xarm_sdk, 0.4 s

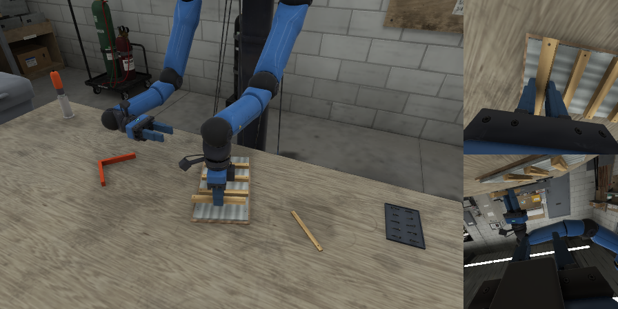R 569 -51 151, 0 100 0, -100 0 1, 42. L 681 205 62, 0 0 -100, -93 -37 0, 21. Base. Camera 1240 503 665, -74 -34 -58, -42 91 1
right.set_servo_cartesian([568.6, -51.2, 151.4, 122.0, 89.6, -147.8])
right.set_gripper_position(381)
left.set_servo_cartesian([681.1, 204.8, 61.9, 179.9, 0.3, -68.3])
left.set_gripper_position(191)
base.move(0.0, 0.0, 0.0)

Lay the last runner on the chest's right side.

right.set_servo_cartesian([568.6, -51.1, 151.4, 119.8, 89.6, -149.9])
left.set_servo_cartesian([678.9, 211.6, 36.5, 179.9, 0.3, -68.3])
left.set_gripper_position(0)
